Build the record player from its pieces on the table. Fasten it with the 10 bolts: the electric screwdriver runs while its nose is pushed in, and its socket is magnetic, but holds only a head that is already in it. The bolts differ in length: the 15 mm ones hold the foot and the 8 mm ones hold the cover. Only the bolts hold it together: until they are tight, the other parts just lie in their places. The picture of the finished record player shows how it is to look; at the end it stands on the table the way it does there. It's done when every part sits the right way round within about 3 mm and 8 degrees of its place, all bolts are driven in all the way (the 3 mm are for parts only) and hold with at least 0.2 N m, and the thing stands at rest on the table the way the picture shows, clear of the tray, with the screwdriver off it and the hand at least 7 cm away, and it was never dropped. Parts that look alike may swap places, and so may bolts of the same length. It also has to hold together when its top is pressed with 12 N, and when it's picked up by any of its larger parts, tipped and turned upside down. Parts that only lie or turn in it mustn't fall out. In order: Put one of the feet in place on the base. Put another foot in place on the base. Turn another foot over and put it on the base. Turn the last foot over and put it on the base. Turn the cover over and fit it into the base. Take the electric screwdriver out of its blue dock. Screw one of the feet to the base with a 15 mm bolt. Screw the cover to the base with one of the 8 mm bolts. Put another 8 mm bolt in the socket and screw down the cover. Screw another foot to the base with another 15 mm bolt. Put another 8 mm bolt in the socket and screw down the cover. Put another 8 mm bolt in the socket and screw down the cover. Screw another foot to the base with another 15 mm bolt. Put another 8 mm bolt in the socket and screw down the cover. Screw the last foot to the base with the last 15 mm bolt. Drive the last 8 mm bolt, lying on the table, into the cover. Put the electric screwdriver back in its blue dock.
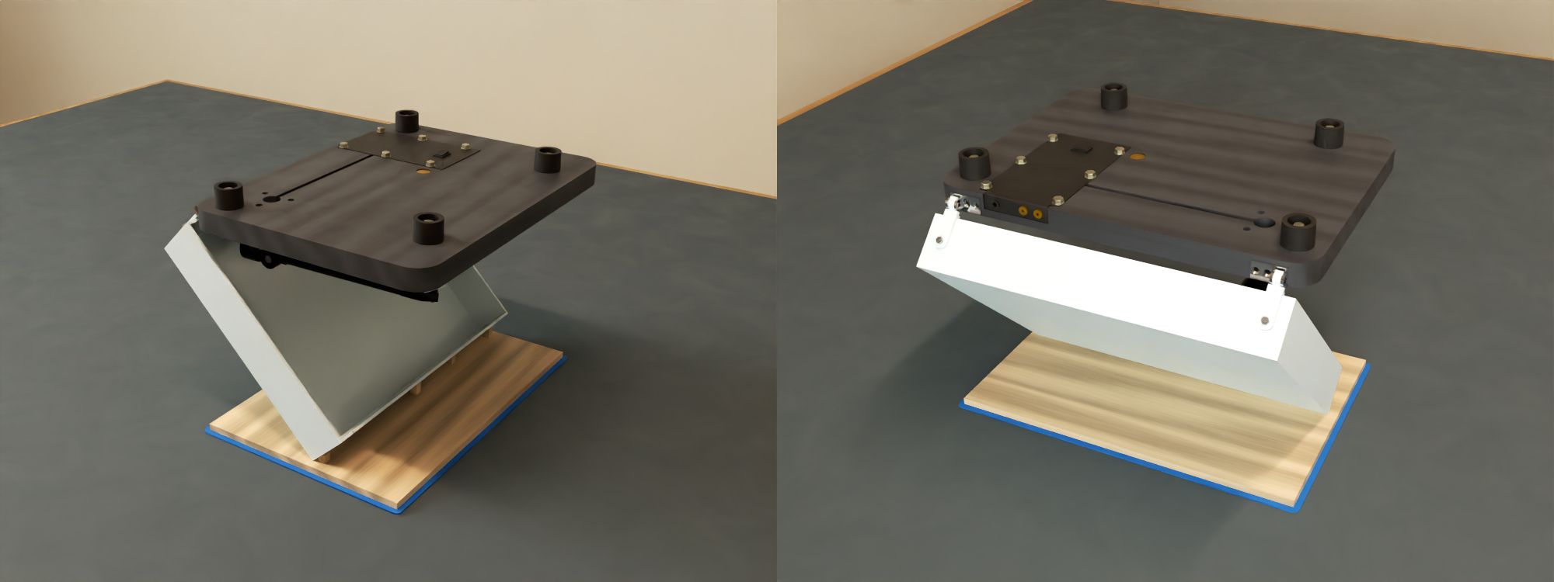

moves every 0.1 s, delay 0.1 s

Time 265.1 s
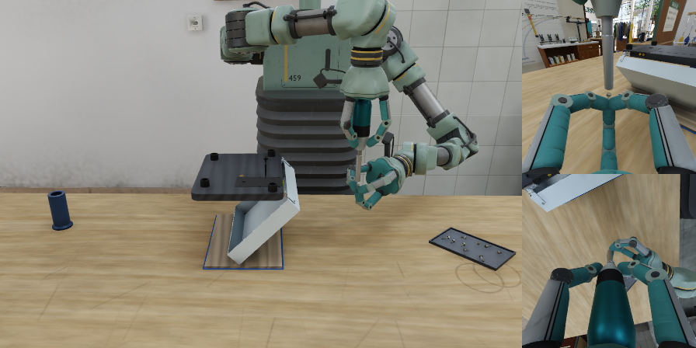C522 R551568467501600501579499561023t500481646i519511646m485510646e492517506 L550598467427508432438452562000t500508631i507496631m494496631e642601558

Rt502523487
Rt502523487
Rt502523487
Rt502523487
Rt502523487
Rt502523487
Rt502523487
Rt502523487
Rt502523487
Rt502523487
Rt502523487
Rt502523487i467480474
Rt502523487
Rt502523487
Rt502523487i466480473
Rt502523487
Rt502523487
Rt502523487i467480474
Rt502523487
Rt502523487m528485479
Rt502523487
Rt502523487i466480473
Rt502523487
Rt502523487
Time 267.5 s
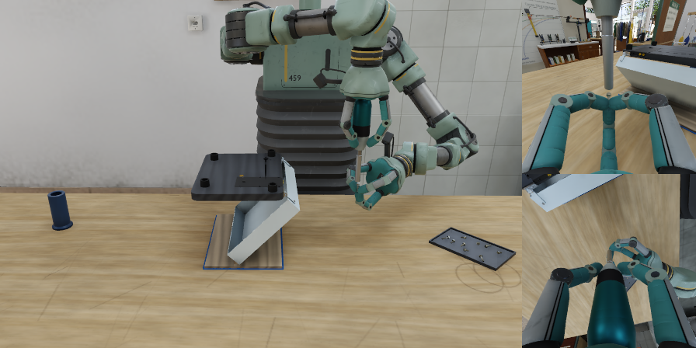C522 R551568467501600501579499561023t500481646i518512646m484509646e492517506 L550598467427508432438452562000t500508631i507496631m494496631e642601558

Rt502523487i467480474
R499498502500496500500t502523487
R499499502500490500500t502523487e503505499
R500499502500485499500t502523487i467479473
R500499502500482499500t502523487
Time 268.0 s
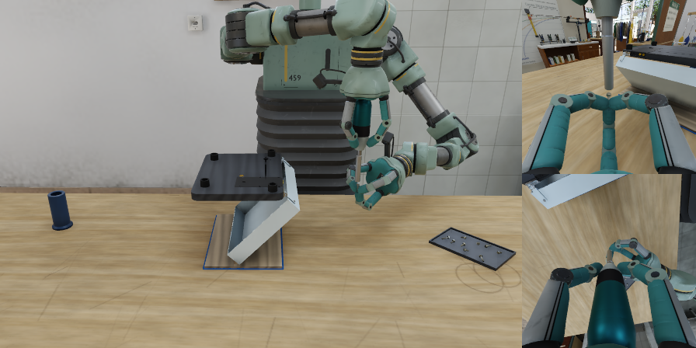C522 R551568467501600501573498568023t500481646i518512646m484509646e492518506 L550598467427508432438452562000t500508631i507496631m494496631e642600558

R500500502500481499500t502523487i467479474
R500499502500480499500t502523487i467480474
R500499502500481499500t502523487
R500499502500483499500t502523487
